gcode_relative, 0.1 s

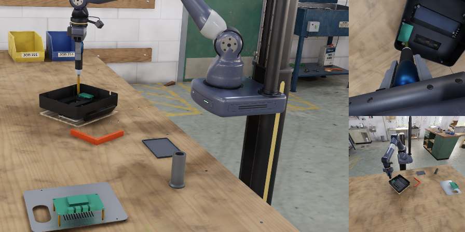R 592 -247 207, 1 0 -100, 33 94 0, 35. Base. Camera 1029 1664 664, -39 -86 -33, -92 39 8

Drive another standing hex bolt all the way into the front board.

G91 G1 X-0.1 Y0.0 Z-2.0 A0.0 B0.0 C0.0 S0.0
